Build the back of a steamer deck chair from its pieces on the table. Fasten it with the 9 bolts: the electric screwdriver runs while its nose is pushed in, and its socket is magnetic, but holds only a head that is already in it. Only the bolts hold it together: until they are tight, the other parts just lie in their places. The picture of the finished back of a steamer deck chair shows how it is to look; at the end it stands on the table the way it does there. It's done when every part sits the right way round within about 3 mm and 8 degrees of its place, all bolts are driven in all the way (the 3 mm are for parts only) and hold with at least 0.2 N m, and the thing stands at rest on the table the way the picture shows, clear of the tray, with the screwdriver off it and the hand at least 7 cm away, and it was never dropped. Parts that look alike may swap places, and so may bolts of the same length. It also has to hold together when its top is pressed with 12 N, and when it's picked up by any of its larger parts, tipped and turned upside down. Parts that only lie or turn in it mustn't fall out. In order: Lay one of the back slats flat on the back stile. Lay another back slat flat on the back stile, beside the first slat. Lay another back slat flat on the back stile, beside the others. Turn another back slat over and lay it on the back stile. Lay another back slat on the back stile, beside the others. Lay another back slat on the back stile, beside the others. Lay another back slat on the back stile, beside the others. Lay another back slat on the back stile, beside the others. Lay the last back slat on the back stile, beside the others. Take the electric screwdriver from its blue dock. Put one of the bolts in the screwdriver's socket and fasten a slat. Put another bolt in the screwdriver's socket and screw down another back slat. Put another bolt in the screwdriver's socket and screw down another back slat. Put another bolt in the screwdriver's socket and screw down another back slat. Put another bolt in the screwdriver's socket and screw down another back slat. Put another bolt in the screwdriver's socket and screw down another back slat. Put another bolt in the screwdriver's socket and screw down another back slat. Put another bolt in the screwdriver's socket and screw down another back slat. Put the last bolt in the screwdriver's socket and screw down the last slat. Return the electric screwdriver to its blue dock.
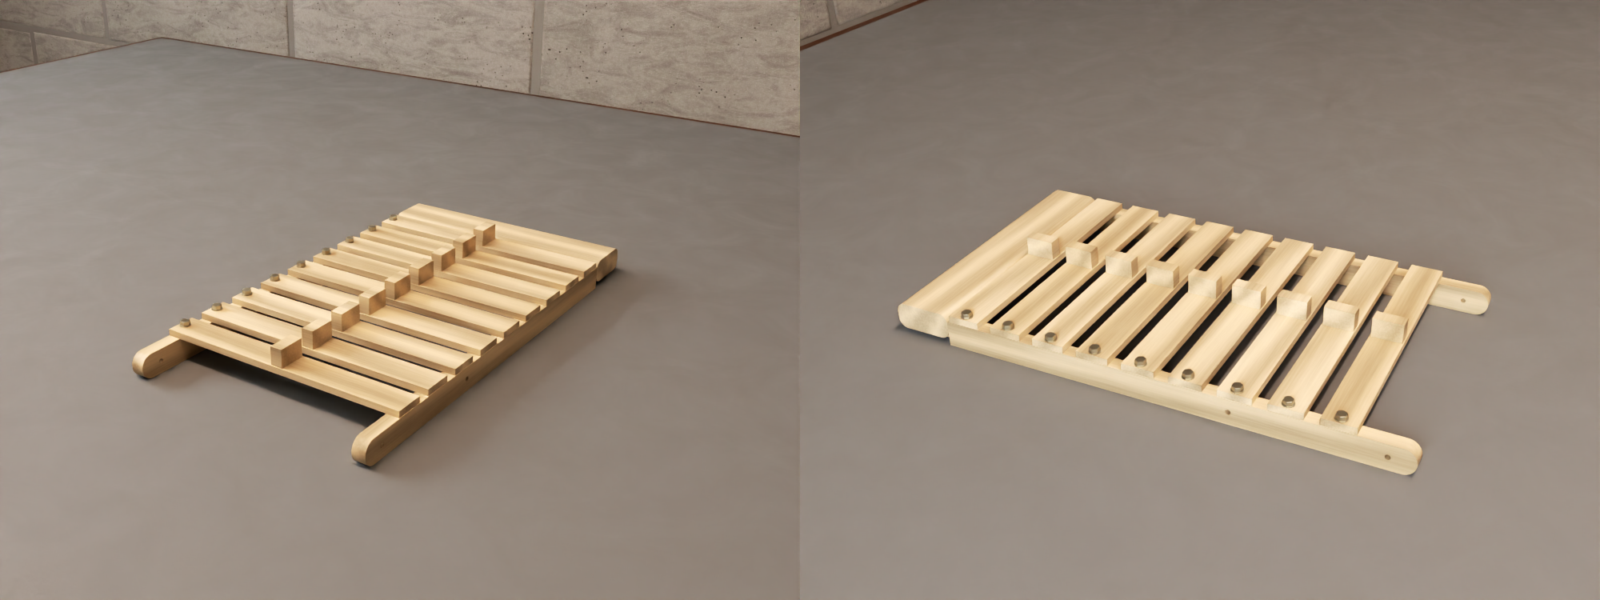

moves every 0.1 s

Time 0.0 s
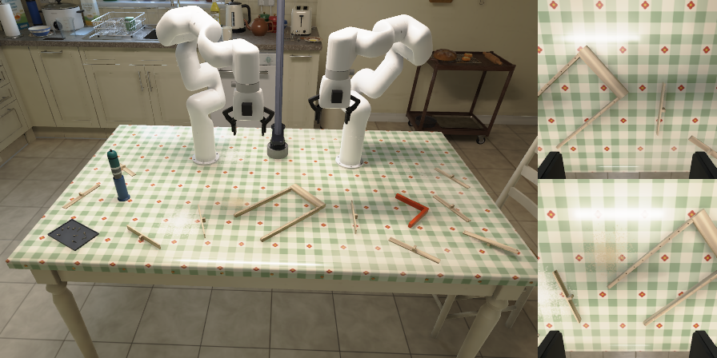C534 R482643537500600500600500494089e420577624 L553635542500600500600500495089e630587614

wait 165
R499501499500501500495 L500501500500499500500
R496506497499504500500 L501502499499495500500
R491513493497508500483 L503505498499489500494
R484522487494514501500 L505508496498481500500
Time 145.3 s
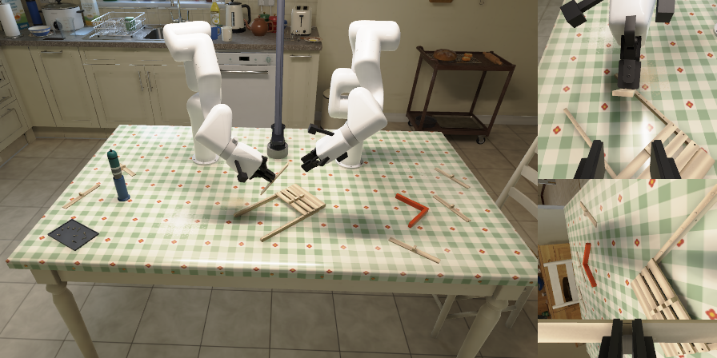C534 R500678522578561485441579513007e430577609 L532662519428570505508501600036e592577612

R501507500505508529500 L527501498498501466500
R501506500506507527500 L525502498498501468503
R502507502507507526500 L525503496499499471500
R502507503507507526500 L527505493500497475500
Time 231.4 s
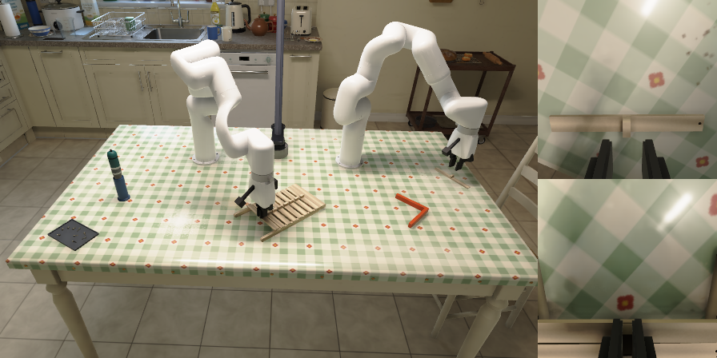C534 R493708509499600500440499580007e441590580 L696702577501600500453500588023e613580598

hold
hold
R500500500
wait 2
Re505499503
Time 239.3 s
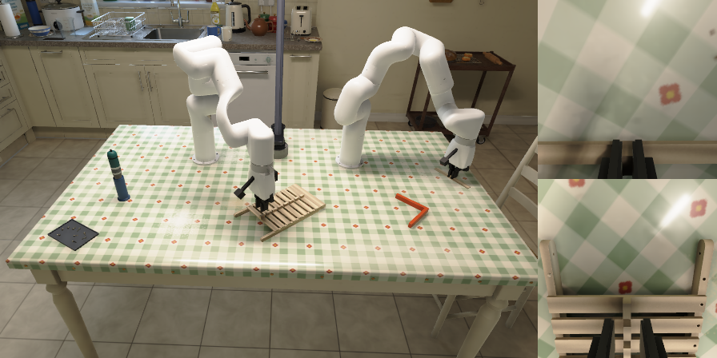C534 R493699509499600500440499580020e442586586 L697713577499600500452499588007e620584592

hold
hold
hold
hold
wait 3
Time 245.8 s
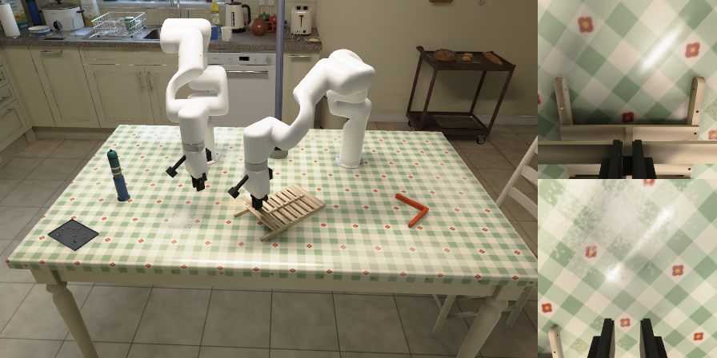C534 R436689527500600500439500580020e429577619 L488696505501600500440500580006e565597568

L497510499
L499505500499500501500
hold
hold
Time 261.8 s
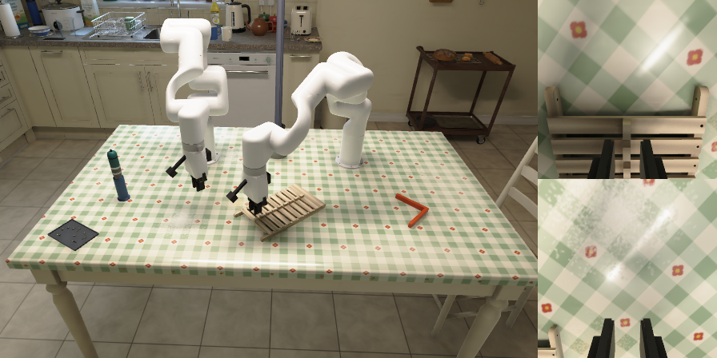C534 R435689527500600500439500580020e429577619 L487699505500600501440500580020e564598567

R494499507500504500506 L501491500500499500503
R487497515500508499500 L501482500499495500500
R481495524501511499505 L502474502499489500509
R475493531501514499500 L504470506500482500500
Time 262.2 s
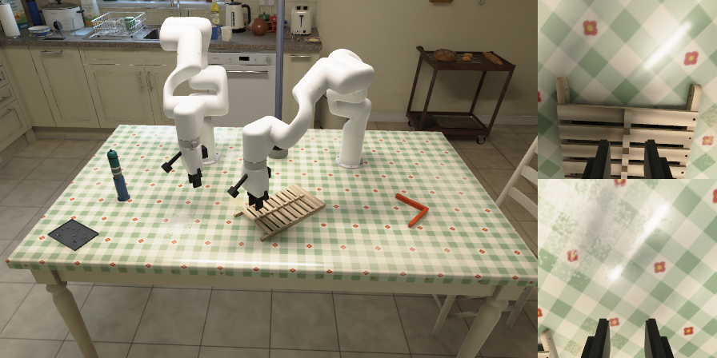C534 R431688533501600500448500586031e428577626 L488692505500600500433500574029e565595570

R472492536501516499505 L507470508500474499506
R470492537501518499500 L508471509500469499500
R469492536501518499505 L507472512500466500508
R466492535501518498500 L507473512500465500500
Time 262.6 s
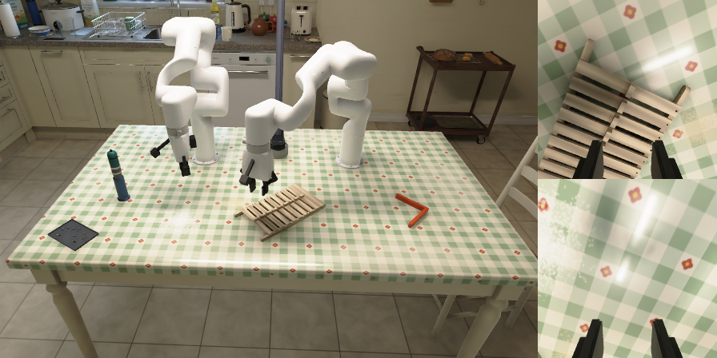C534 R418685548503600500471500596042e430581645 L491680509500600499408501539042e568589577

R464492533501519498506 L507474512501465500507
R463492530501519499500 L506473511501465500500
R460491527501519499506 L507473511500465500506
R457491524501519498500 L508472512500465500500
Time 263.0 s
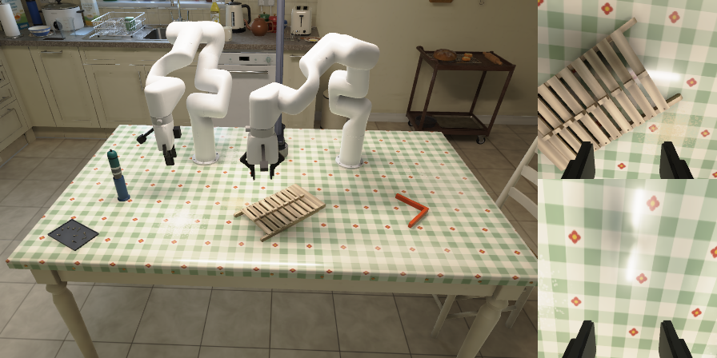C534 R403681562506600499499501600053e437587657 L494668514500600500401500488055e572585585

R455490520501520499505 L508471512500465500504
R455490518501520499500 L508472511501465499500
R455491518500519499503 L507474513501466499500
R454491517500519499500 L508472513500465500500
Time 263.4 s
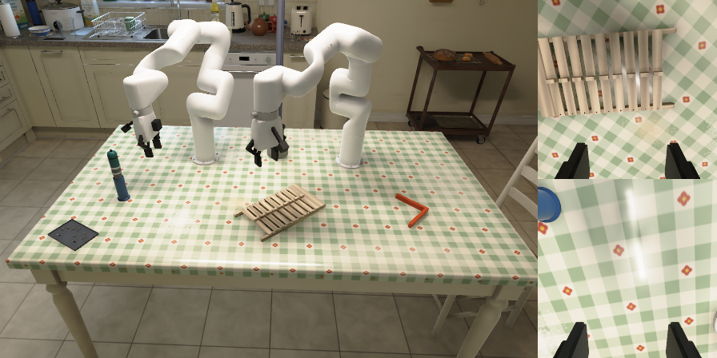C534 R384678571508600497528500596062e442586654 L497656519500600500420500440059e575581591

R454490514500519499500 L509472512500465500503
R452489510500519499500 L509474512501465500500
R452491506500518499500 L507475512501466500500
R451492503500518499500 L507475510500467500500
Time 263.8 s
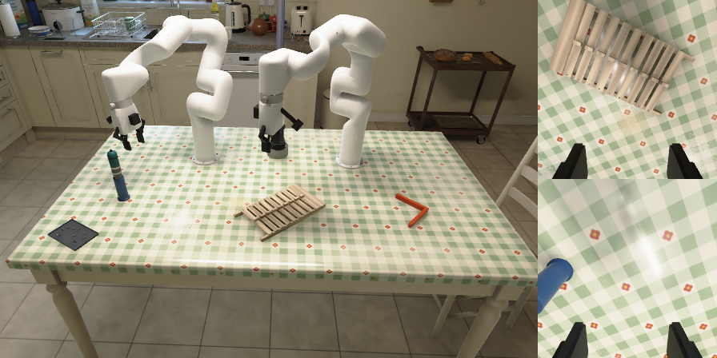C534 R365673576510599494553500585061e438581644 L501645524500600500460500408062e580579597

R451492501499519500500 L506477509500469499500
R452491499499518499500 L505481508501476499500
R453491499498517498500 L503487506501484500500
R461494496495514496500 L502494503500491500500
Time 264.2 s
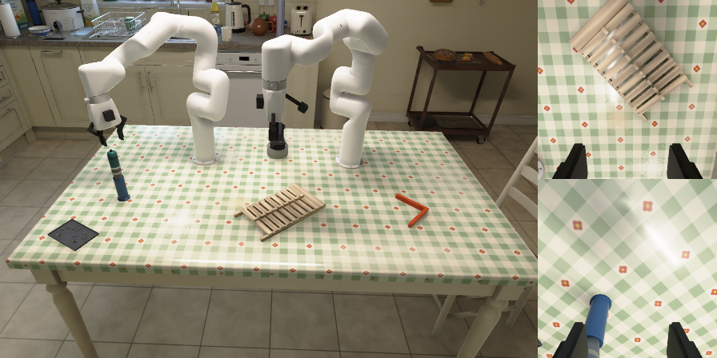C534 R344670576510599490573499568061e428577630 L503637528500600500496500400062e582578600

R470499495491512493500
R485504492485508488500
R497507491479504483500
R504508490474501481500
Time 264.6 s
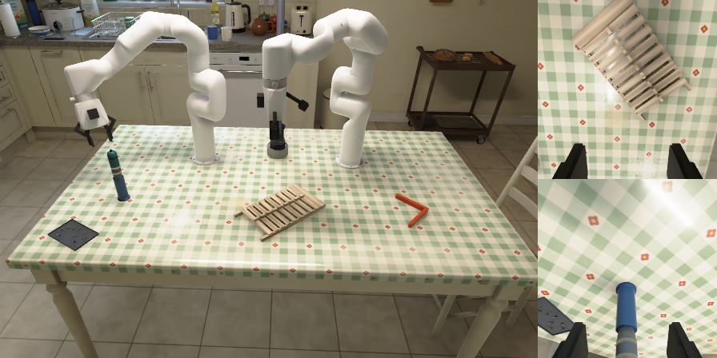C534 R336671574524592469581499558061e418577620 L503636528500600499499499400062e582578600

R508509489472500480500
R508509488472500480500
R509510487471500479500
R509509489471501479500
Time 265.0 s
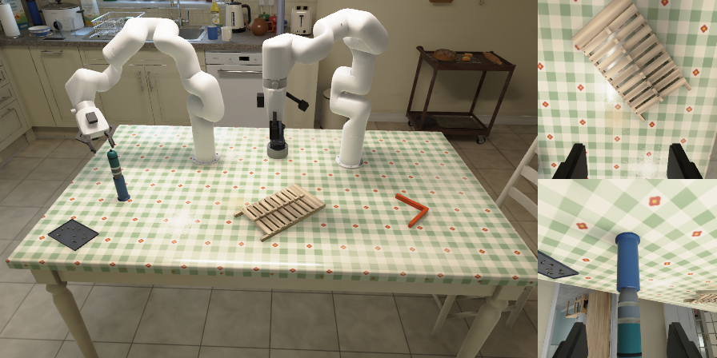C534 R339675568546563437581499559061e402583606 L503636528500600499499499400062e582578600

R508508489472501480500
R509510488475500482500
R511511486480500486500
R512511485487500490500
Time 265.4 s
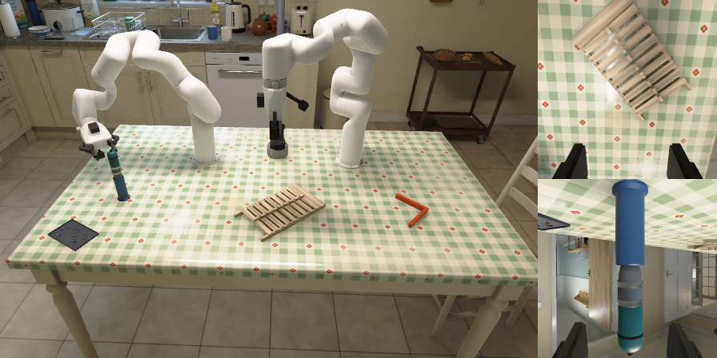C534 R342679563556526422581500558061e384594600 L503636528500600499499499400062e582578600

R513511484493500494500
R511508486
R508507491
R504503495499500500500
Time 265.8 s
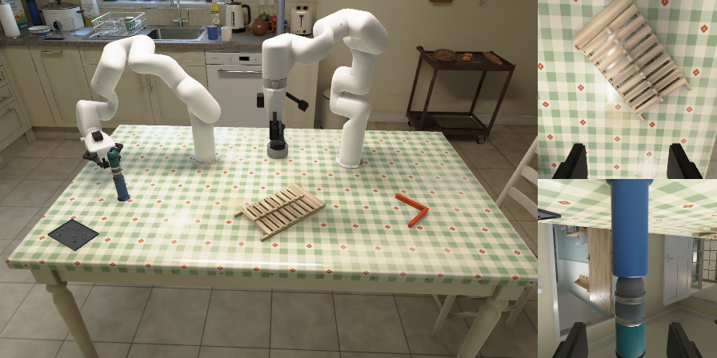C534 R347683558558518420581499559061e382597598 L503636528500600499499499400062e582578600

R501501498
hold
R501500500
hold
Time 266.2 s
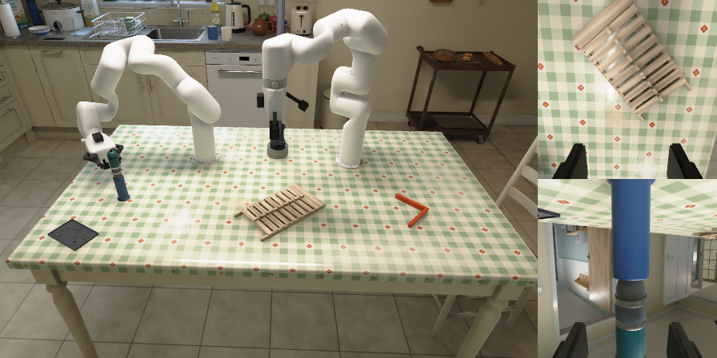C534 R347683557558517420581500559061e382597598 L503636528500600499499499400062e582578600

hold
hold
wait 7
R504501496
R509502491
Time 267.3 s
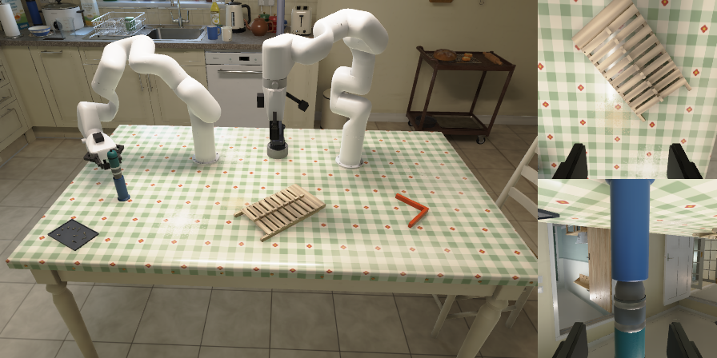C534 R348683556558517420581500558061e382596598 L503636528500600499499499400062e582578600

R514502485
R515503483500500500495
R515504481
R514504481500500500486
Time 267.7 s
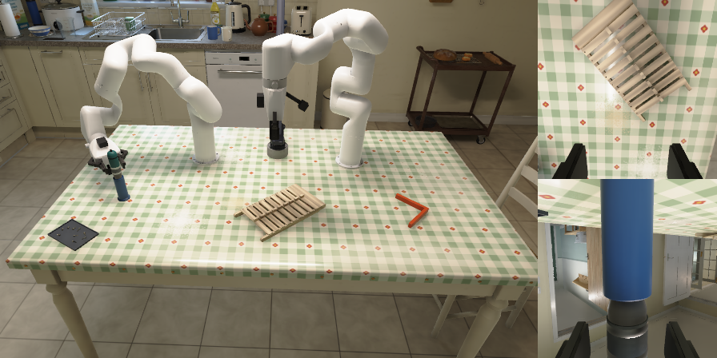C534 R354685549558517420581500559053e386595596 L503636528500600499499499400062e582578600

R512503484
R510503487500500500495
R506502492
R505501494500500500460
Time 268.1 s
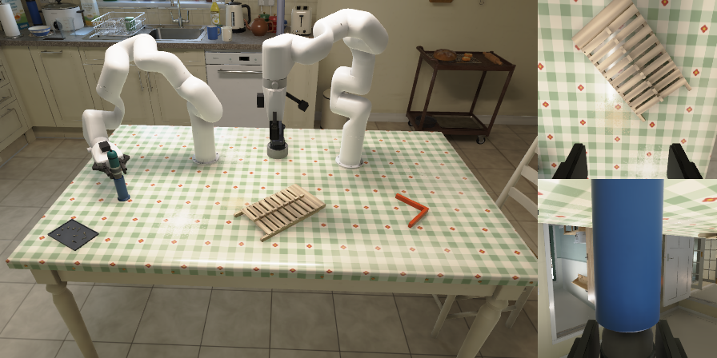C534 R358686544558517420581500559042e388594595 L503636528500600499499499400062e582578600

R502500498500501500460
R501500500501500500462
R500500500
R500500500500500500500
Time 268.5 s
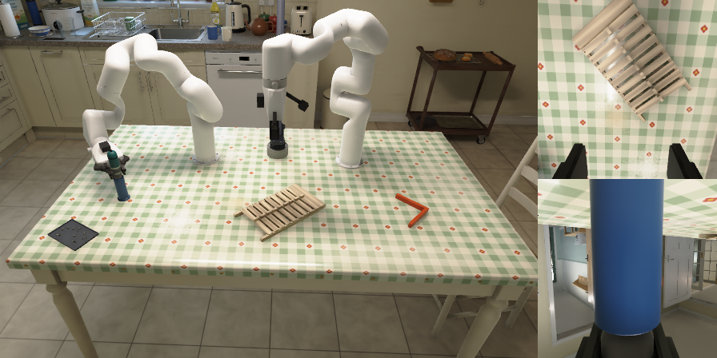C534 R358686543558518420581500559034e388593595 L503636528500600499499499400062e582578600

hold
hold
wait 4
Re499498507
hold
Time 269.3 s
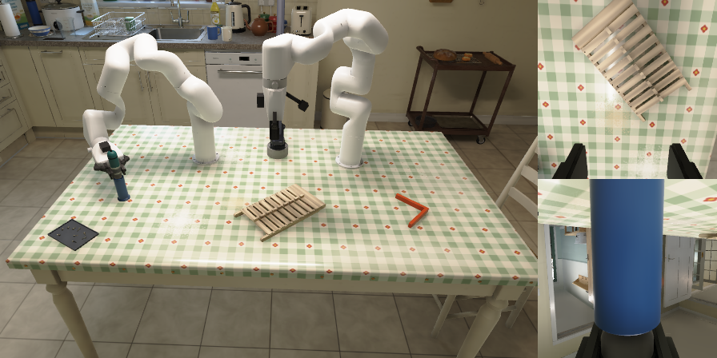C534 R358686543558517420581500558034e388593596 L503636528500600499499499400062e582578600

R500497500
R500493500
R501485500
R500477499
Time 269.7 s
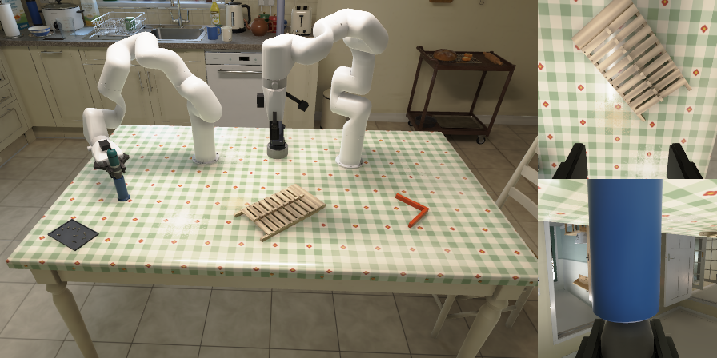C534 R358683543558517420581500558034e390591598 L503636528500600500499500400062e582578600

R500468499
R501460499
R501456500
R501457499
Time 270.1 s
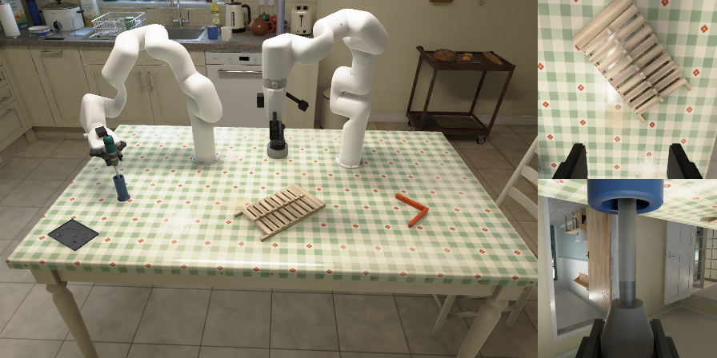C534 R359668543557518420581500558034e399585604 L503636528500600500499500400062e582578600

R504461495499498500500
R509468489500496500500 L499499500
R516481480500494500500
R520490472499492501500
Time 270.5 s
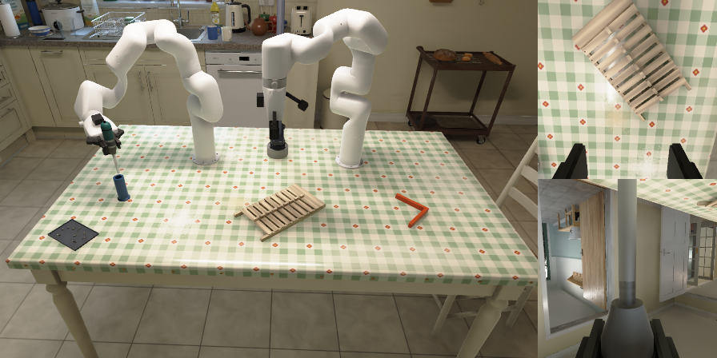C534 R362655538561518423578500562034e406581608 L503636528500600499499499400062e582578600

R527499467500490500500
R529501466500490500500
R531501465500490500500
R532501465500491500500
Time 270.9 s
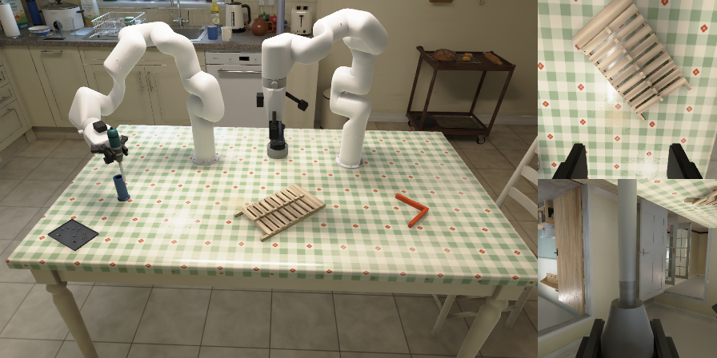C534 R374655523572518433568500574034e406582603 L503636528500600499499499400062e582578600

R531501467500492500500
R530501468500492500500
R534502469500492500500
R536502473499492500500
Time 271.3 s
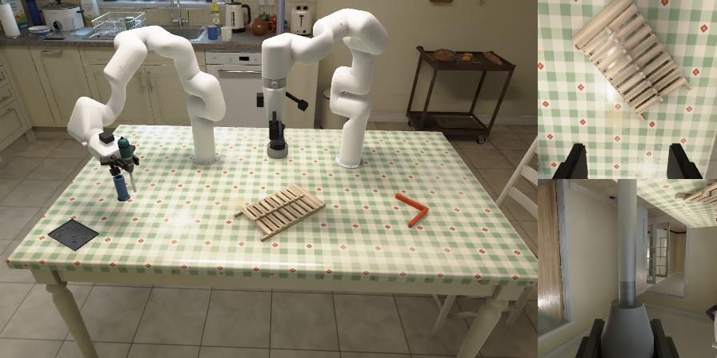C534 R387656509580518443558500581034e406584597 L503636528500600499499499400062e582578600

R538502478500492500500 L500500500501500500500
R541502484500492500500
R542500490500493500500
R545501495500493500500 L500499500
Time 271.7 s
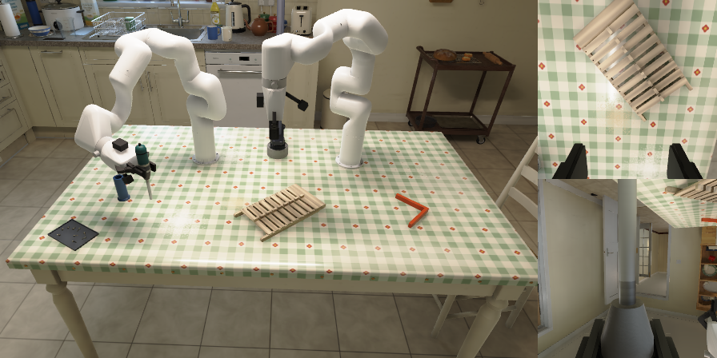C534 R404656502586517453548500588034e409584594 L503636528500600500499500400062e581578600

R548502498500492500500
R546501500500493500500
R544500505500493500500
R544502511500492501500
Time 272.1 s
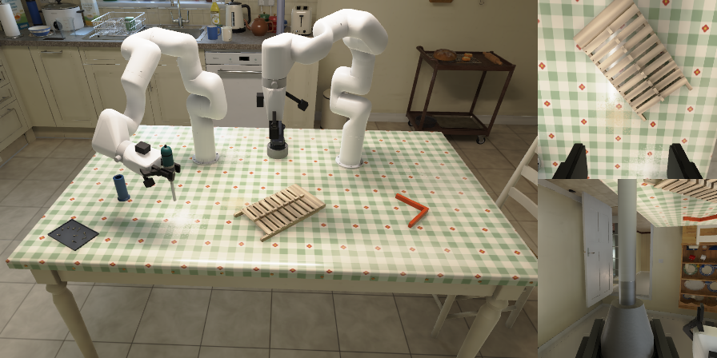C534 R424657501591517463538500593034e414582595 L503636528500600500499500400062e581578600

R542502517500492500500
R540501521500492500500
R538501523500493500500
R540501524500492500500
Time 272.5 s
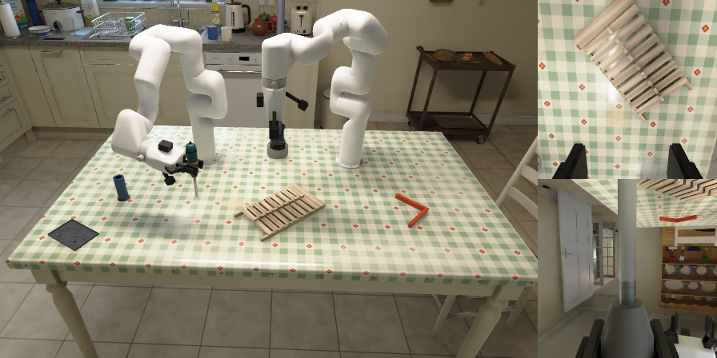C534 R442658509595517473527500596034e419580600 L503636528500600500499500400062e581578600

R539501525500491500500
R539501526500491500500
R538502529500490500500
R535503529500490500500
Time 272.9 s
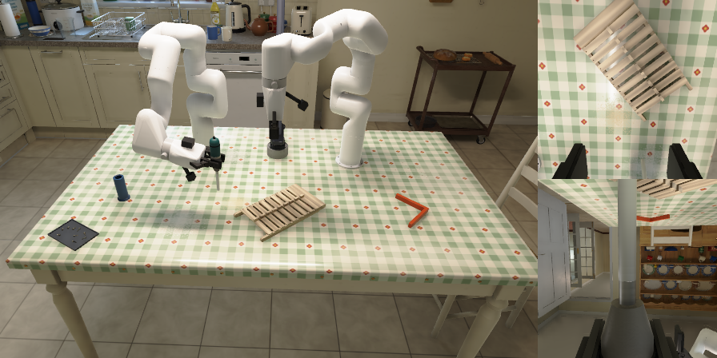C534 R459659520598517486514500599034e423578605 L503636528500600500499500400062e581578600

R529505525500491500500 L499500500
R526509522500492500500 L498500500
R517516515500495500500 L494502500
R510522508500497500500 L488503500
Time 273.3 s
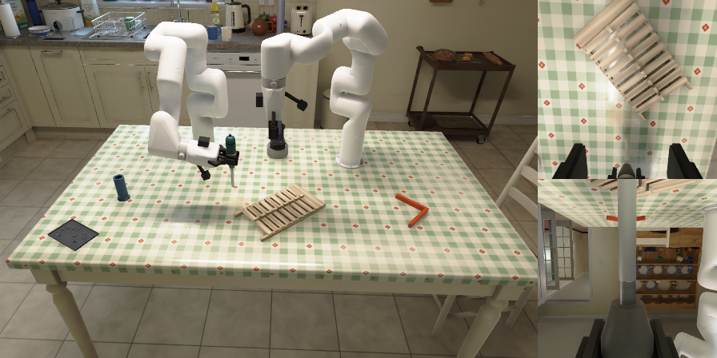C534 R470663529598517497503501600034e425578606 L502636528500600500499500400062e581578599

R504525503 L481505501
R502523501 L476504501
R500518500 L473505501
R500513499 L472506501
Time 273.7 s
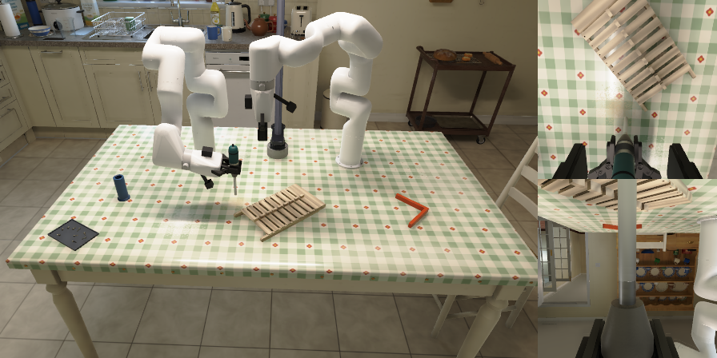C534 R471673530599517498502500600034e423580597 L493638528500600500499500400062e576580594

R500506499 L471507503
L470506503
L472507501
L473507499
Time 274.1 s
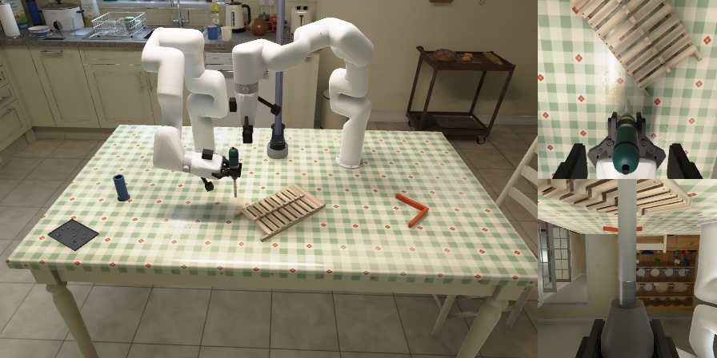C534 R472675530598517498502500600034e423581596 L480641529501600500499500400062e568584589

L473506500
L475505501
L480503501
L486503501
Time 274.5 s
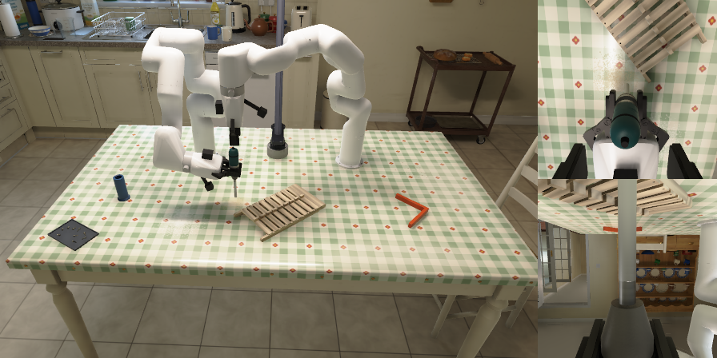C534 R472675530598517498502500600034e423581596 L470643530501600500499500400062e560589585

L493501500
hold
hold
hold
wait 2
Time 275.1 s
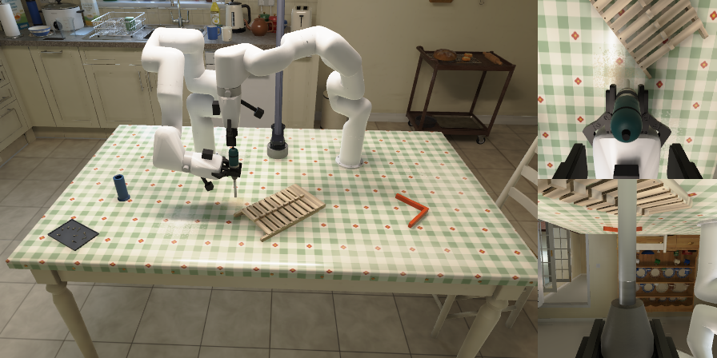C534 R471675530598517498502500600034e423581596 L468643530500600500499500400062e559590584

hold
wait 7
L500502500
L501509501
L502517501
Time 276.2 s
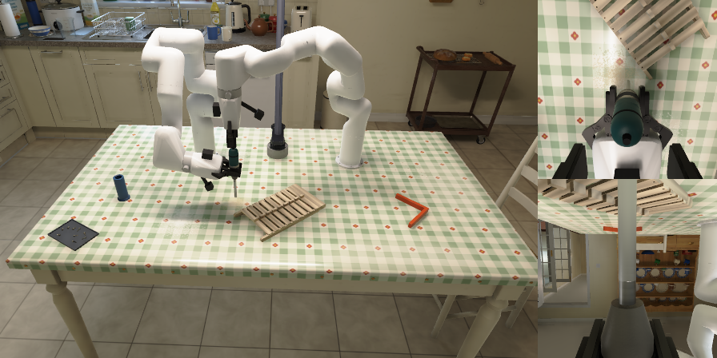C534 R471675530598517498502501600034e423581596 L468646530500600500499500400062e559590584

L501524501
L501528500500500500494
L501529501
L501527500500500500486
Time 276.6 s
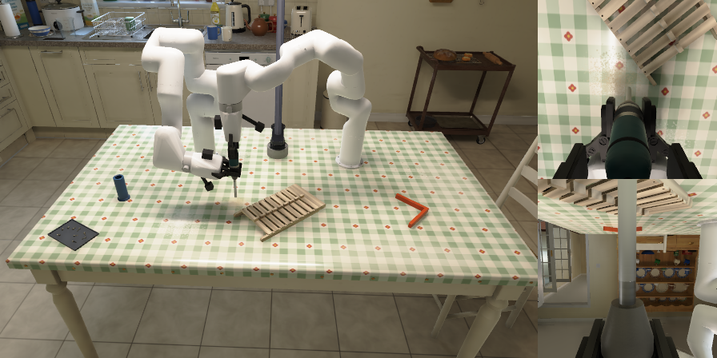C534 R471675530598517498502500600034e423581596 L469658530501600501498501400058e560589584

L500522500
L500517500499500500490
L500512500
L500506500500500501460
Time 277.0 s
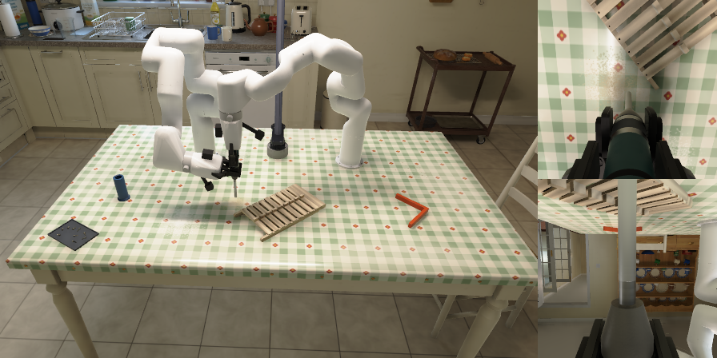C534 R471675530598517498502500600034e423581596 L469664530501600500498500400042e560590584

L500502499500500501460
L500501499500500500462
hold
hold
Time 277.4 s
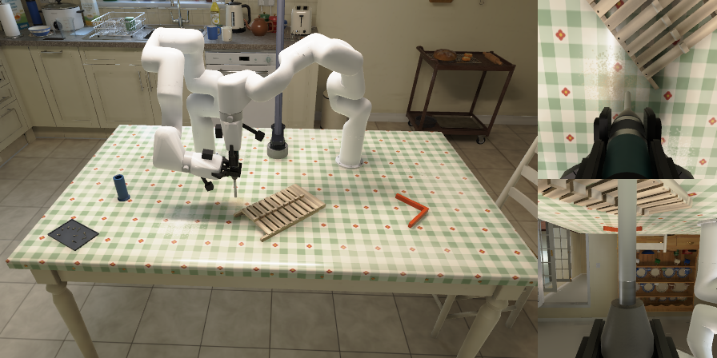C534 R471675530599517498502500600034e423581596 L469664530500600500498500400034e560590584

hold
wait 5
R500500500500500500528
hold
hold
